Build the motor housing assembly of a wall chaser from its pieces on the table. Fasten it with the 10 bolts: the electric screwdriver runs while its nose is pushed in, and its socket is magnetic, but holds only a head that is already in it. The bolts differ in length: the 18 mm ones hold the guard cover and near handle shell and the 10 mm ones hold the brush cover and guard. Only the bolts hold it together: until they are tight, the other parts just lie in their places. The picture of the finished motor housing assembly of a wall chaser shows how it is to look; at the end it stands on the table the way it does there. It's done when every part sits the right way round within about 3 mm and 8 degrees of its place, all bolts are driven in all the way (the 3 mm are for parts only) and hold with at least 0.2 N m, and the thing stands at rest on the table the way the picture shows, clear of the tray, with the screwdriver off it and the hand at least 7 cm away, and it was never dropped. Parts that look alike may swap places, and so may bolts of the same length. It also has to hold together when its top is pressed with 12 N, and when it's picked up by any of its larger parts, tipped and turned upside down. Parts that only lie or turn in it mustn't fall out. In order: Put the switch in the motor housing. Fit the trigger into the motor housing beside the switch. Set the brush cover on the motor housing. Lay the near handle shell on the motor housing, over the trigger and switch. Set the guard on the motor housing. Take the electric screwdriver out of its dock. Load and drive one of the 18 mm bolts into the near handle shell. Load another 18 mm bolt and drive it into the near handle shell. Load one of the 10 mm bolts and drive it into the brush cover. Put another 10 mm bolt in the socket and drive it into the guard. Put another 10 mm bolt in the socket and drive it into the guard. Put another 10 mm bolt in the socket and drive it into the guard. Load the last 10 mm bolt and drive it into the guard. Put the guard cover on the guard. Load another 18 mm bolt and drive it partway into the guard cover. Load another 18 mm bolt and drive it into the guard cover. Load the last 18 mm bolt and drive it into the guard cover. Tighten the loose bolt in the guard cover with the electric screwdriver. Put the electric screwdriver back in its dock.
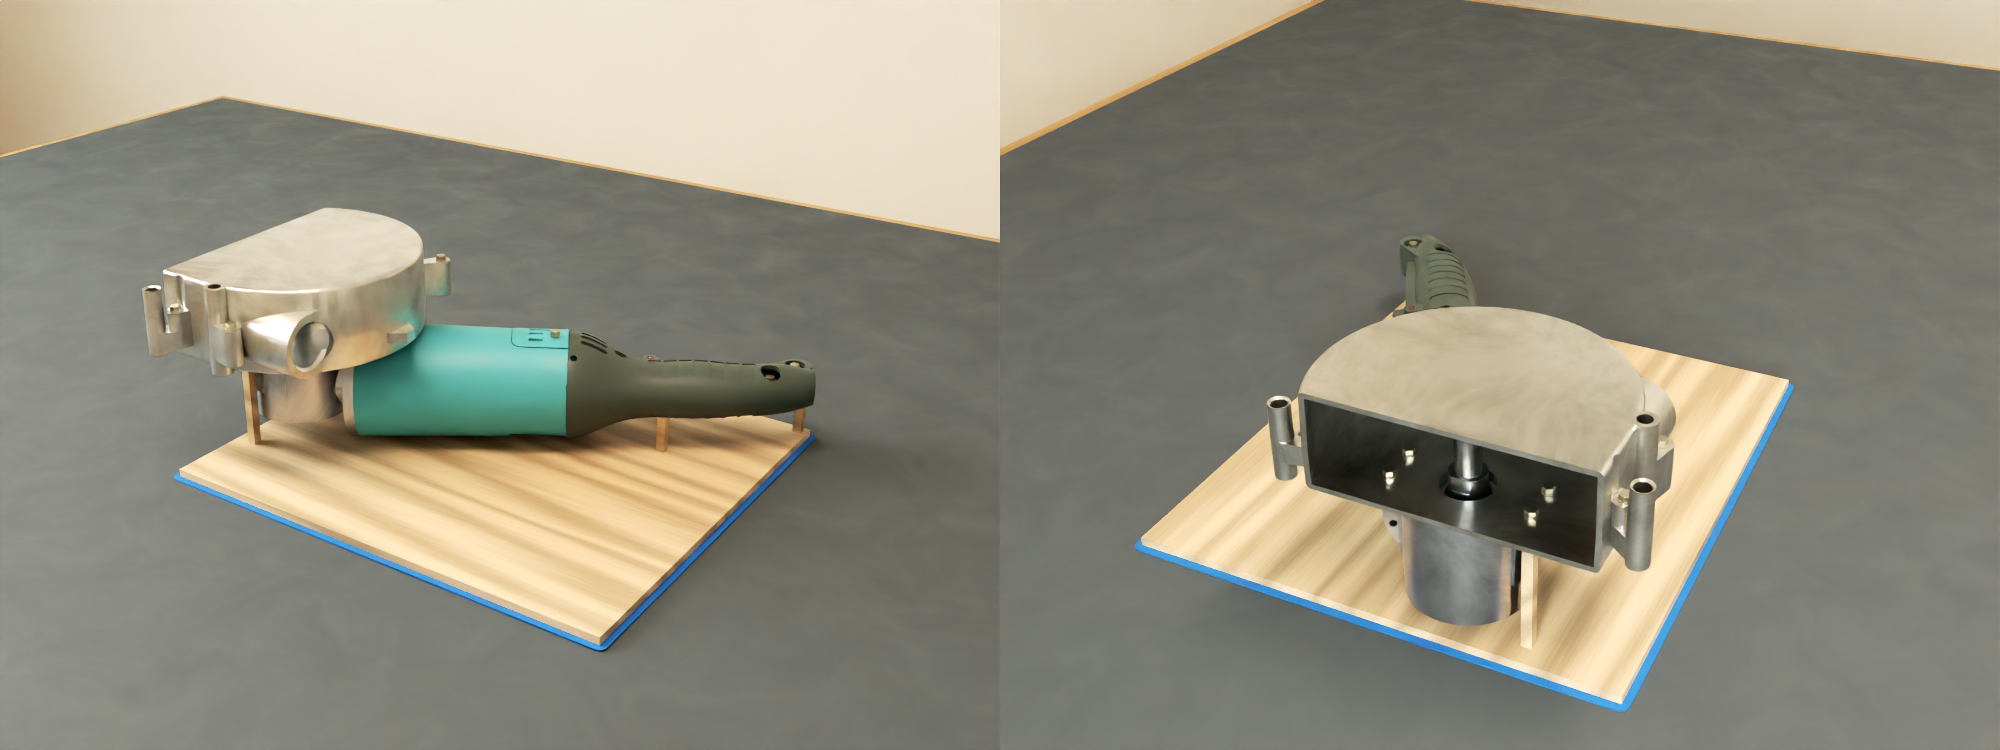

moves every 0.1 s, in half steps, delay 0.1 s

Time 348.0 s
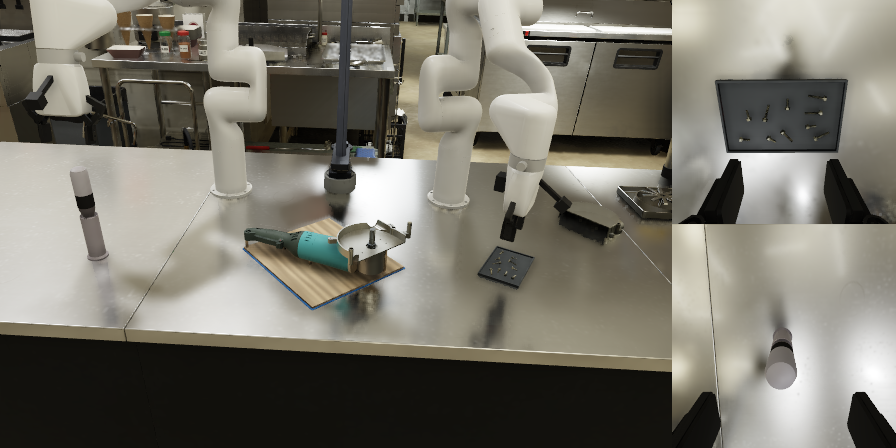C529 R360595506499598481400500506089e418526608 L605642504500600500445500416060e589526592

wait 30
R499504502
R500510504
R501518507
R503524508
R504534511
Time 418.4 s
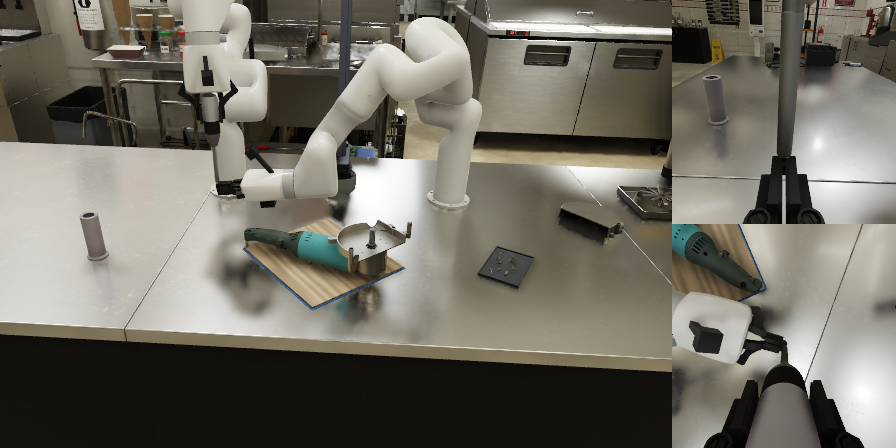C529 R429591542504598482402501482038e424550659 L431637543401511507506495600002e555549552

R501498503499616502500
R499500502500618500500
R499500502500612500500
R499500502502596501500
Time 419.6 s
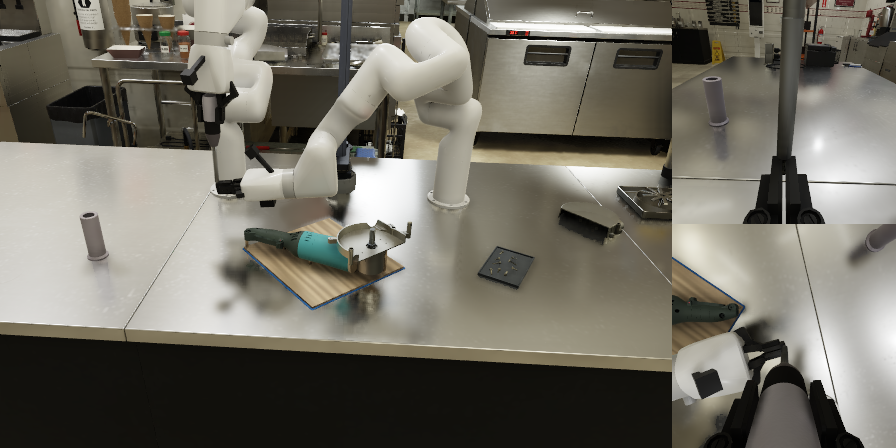C529 R428591543498598481401500515038e428551659 L431637543401511506506495600002e555549552

R502498501500498500500
R500498500501516498500
hold
R502496501502506501500
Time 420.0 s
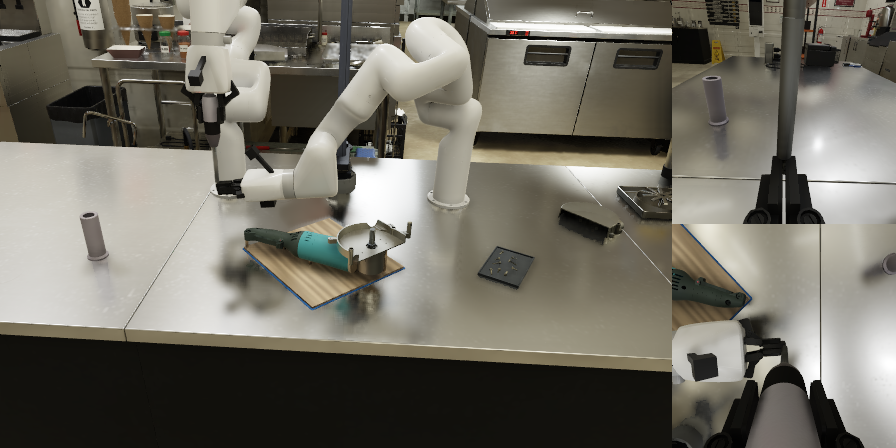C529 R428591543498598481401501514038e429551659 L431637543401511507506495600002e555549552

hold
hold
R500498500501500498500
hold
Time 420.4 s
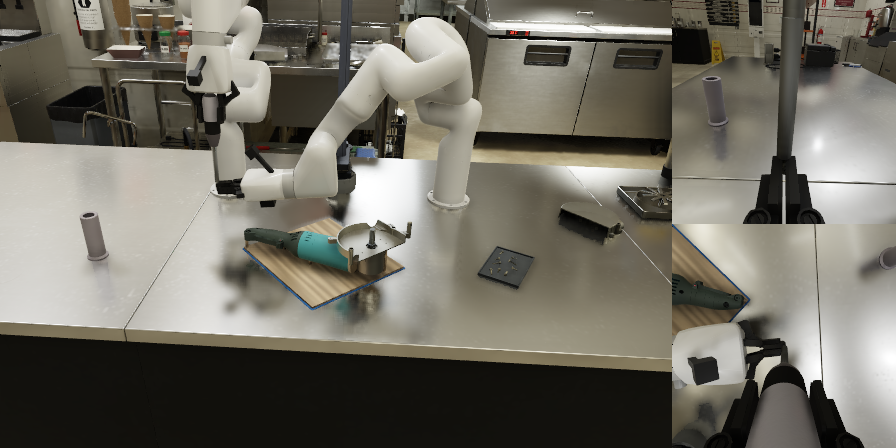C529 R429591543497598481401500515038e429551659 L431637543401511507506495600002e555549552

hold
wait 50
L498500499500500500514
L498500499500500500505
hold
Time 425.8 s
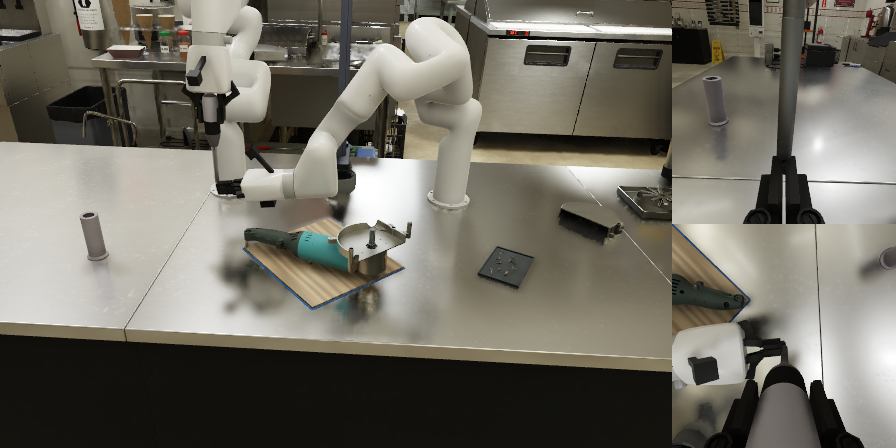C529 R429591543498598481401500515038e429551659 L431637543401511506506495600007e555549552

hold
hold
L504500502
L506500501e497492512
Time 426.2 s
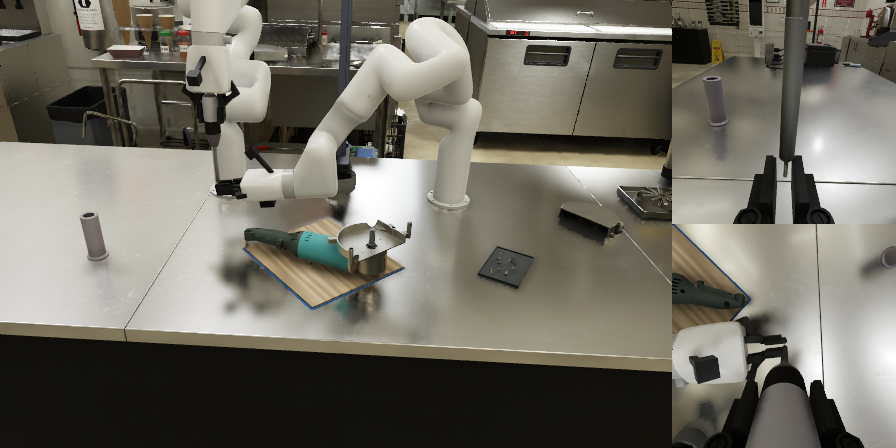C529 R429591543498598482401501515038e429551659 L431637543401511507506495600011e555549552

L514500498e497486521
L523496498
L539496496499500497500
R501498498 L554490494497500496504
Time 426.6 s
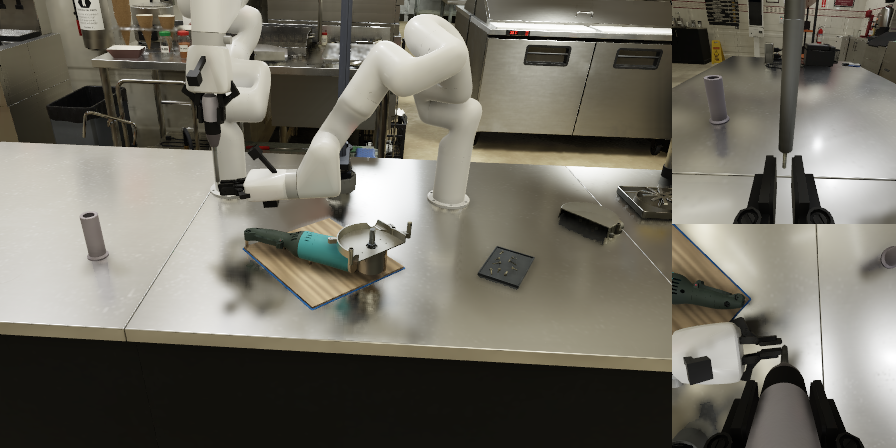C529 R429591543498598482401501515038e429551659 L435637543401511507506495600011e556546556

R509500491 L569486490494500493500
R517502482500498500500 L577484487493502490500
R528504469499496502500 L583480483490502484500
R538508456499496502500 L591480481488504479500
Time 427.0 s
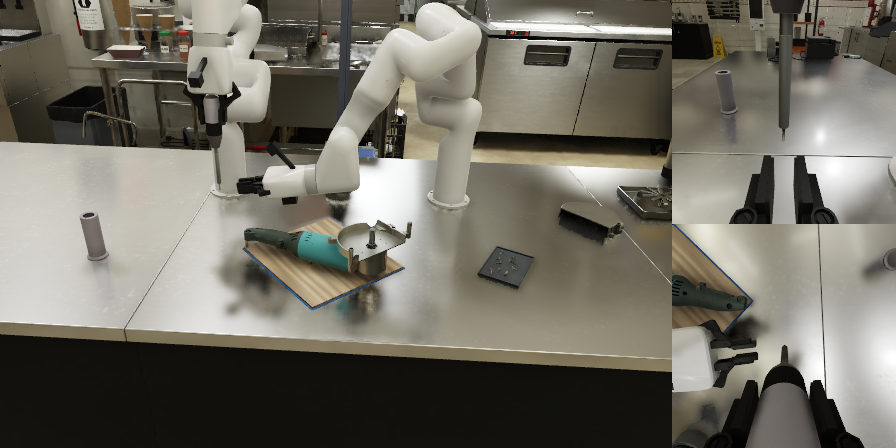C529 R431592540498598482401501514038e429548656 L450634541402517506506499600015e565536564

R546510449500494500500 L593480480486504478500
R550510444500494500500 L599484478485504475500
R551512442498494499500 L601484478485506475500
R550514444498494499500 L597486477487506476500
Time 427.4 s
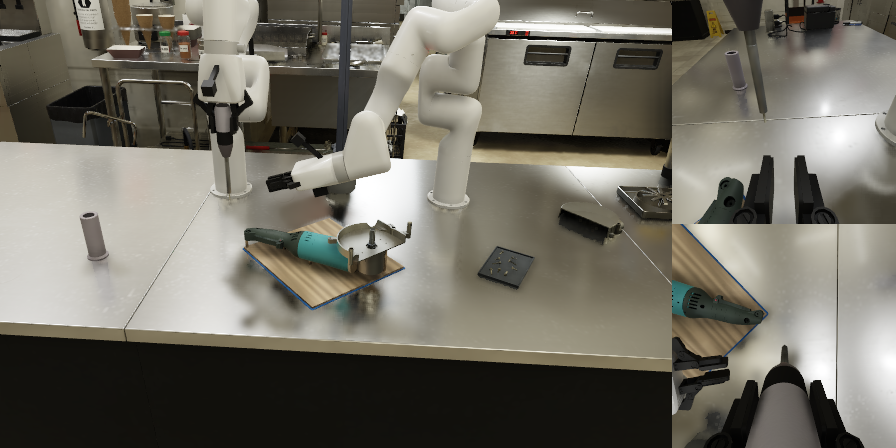C529 R441595529498598482401500510038e428538645 L470629536406534506509508599015e576528579

R546518449498494499500 L601488477485506475500
R536522457 L598488479485508475500
R525524470500496500500 L599490478487508476500
R516524481 L600490476487508476500
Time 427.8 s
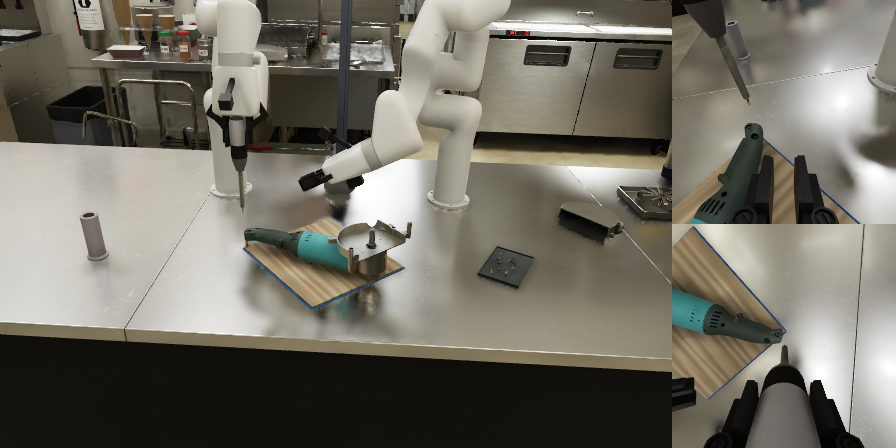C529 R449599519499598481400500507038e429533634 L491627532414550505515516597015e585526594

R509520491 L601492477488510474500
R504518497 L601492477488510474500
R500510500 L601496477488510474500
L603498477488512474500
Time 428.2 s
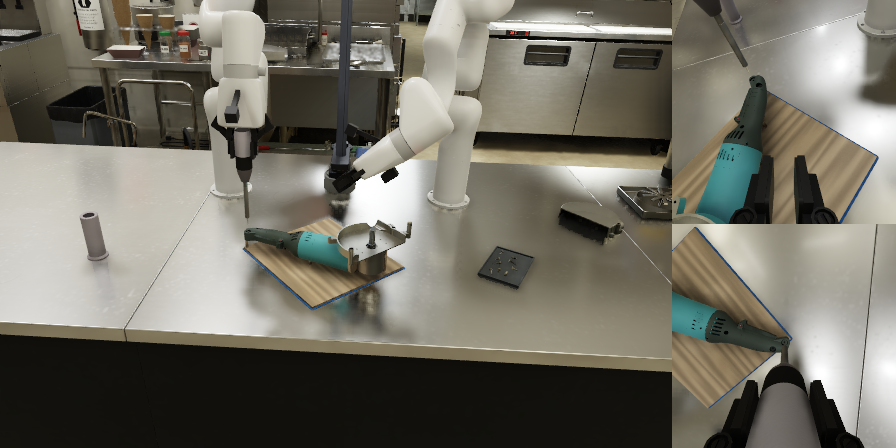C529 R451604517499598482400500506038e429532632 L512625527424565504524522594015e589527606

L601502478489512475500
L601506477489512475500
L601512478490512473500
L601514477490512473500
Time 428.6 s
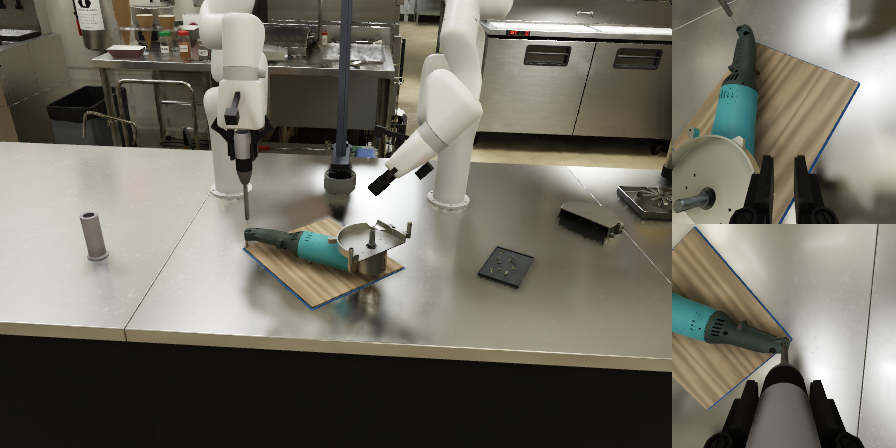C529 R451604517499598481400500506038e429532632 L533626522437577504536525590015e589528611

L599518478492512474500
L602522475492512474500
L600526476492514474500
L600526474492514474500
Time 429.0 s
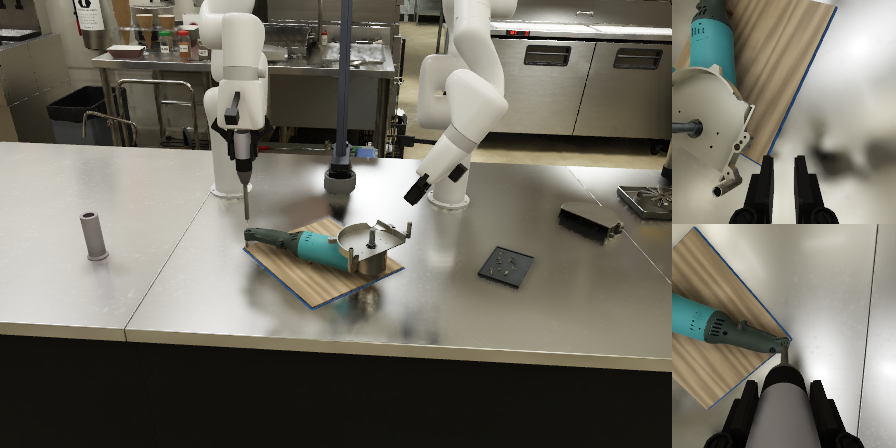C529 R451604517499598481400500506038e429532632 L554630518451587503547523585015e588527609

L600528474492514474500
L597528477494512475500
L596532479494512475500
L599532478494514475500
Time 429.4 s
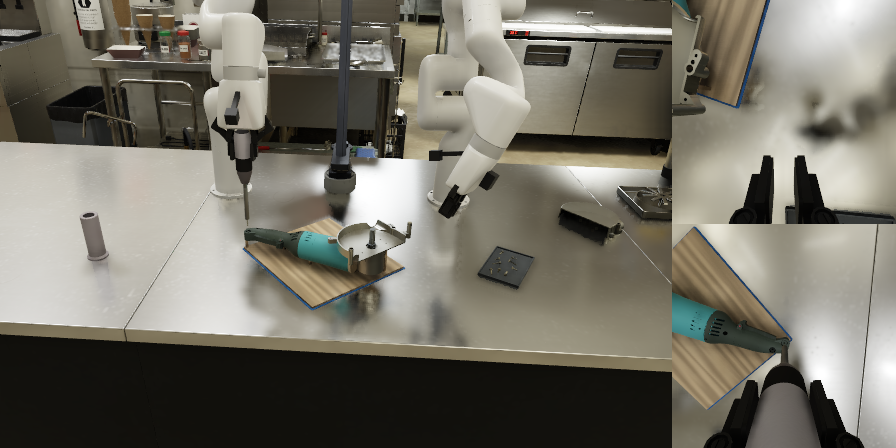C529 R451604517499598481400500506038e429532632 L575636513467594502558518579015e588526603

L600534476495514473500
L597534477497514474500
L598538479497514474500
L593540480496514476500
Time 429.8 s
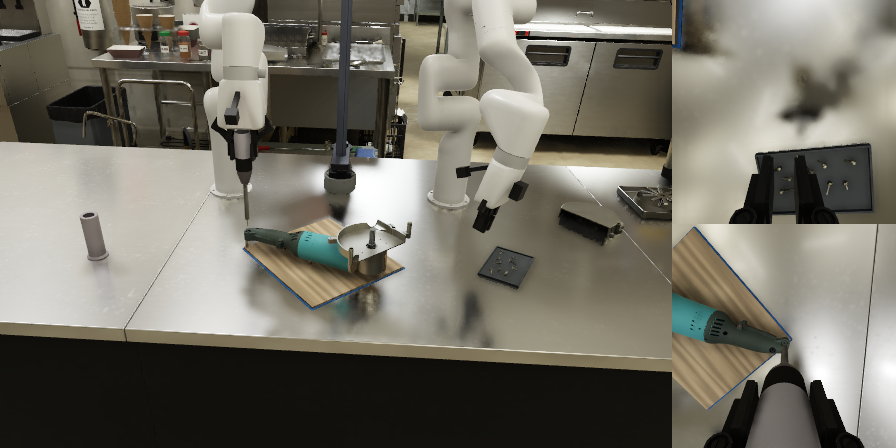C529 R451604517499598481400500506038e429532632 L595643509484599502568510573015e589526594

L582542481497512479500
L565544484497508483500
L543542487497506488500
L526538492499504493500
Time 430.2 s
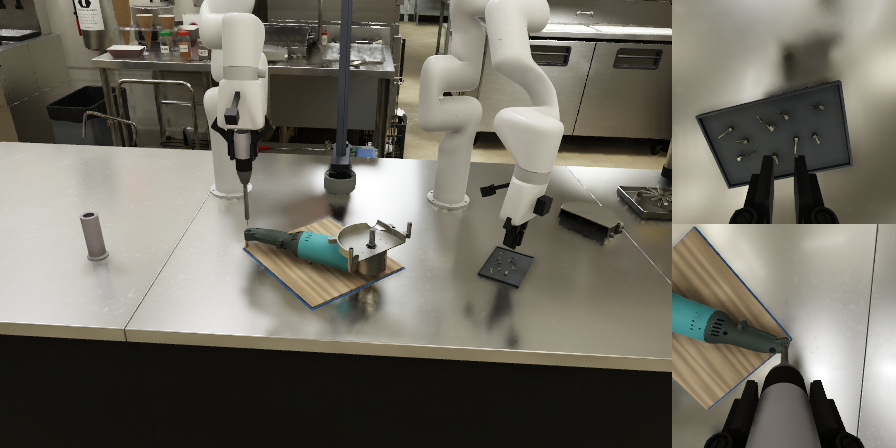C529 R451604517499598481400500506038e429532632 L611652505497600500574502567015e592526584

L511530494
L504520497499502497500
L500510500
hold
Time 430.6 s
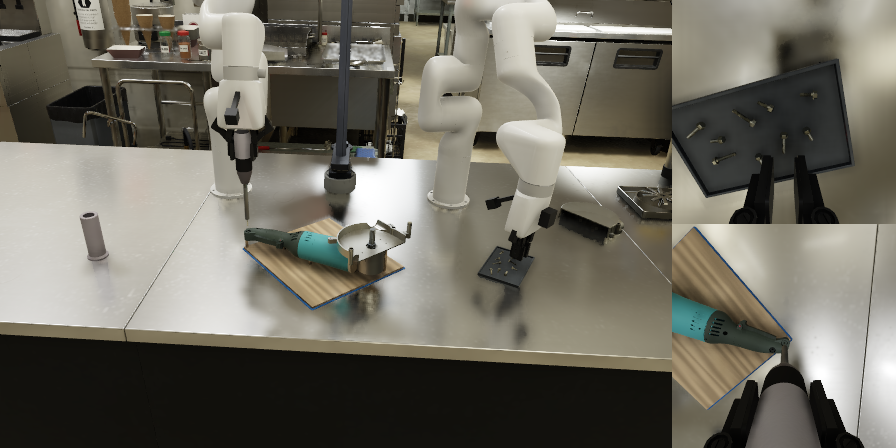C529 R451604517499598482400500506038e429532632 L613658505500600500575500566015e593527579

hold
hold
hold
hold
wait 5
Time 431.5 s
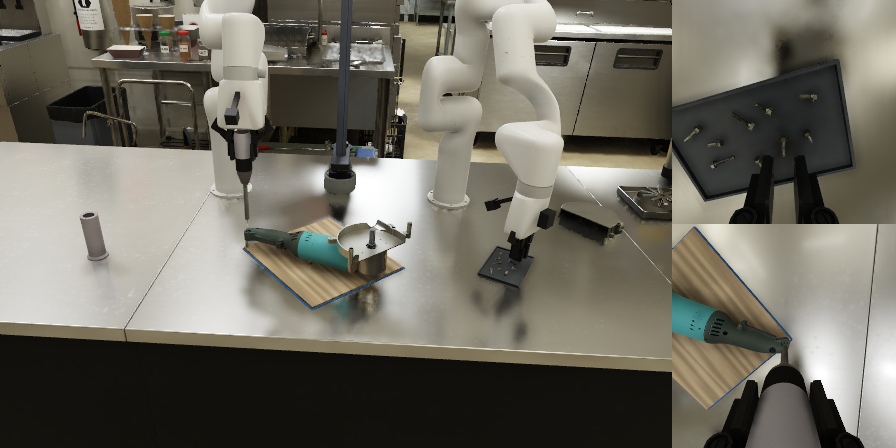C529 R451604517499598482400500506038e429532632 L613658505500600500575500566015e593527579

hold
hold
hold
hold
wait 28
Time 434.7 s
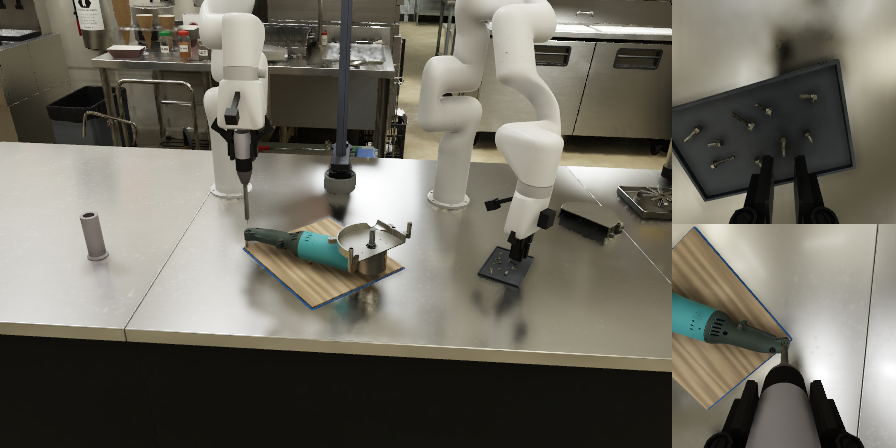C529 R451604517499598482400500506038e429532632 L613658505500600500575500566015e593527579

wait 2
R500500500
R502502501
R502506501
R502508501
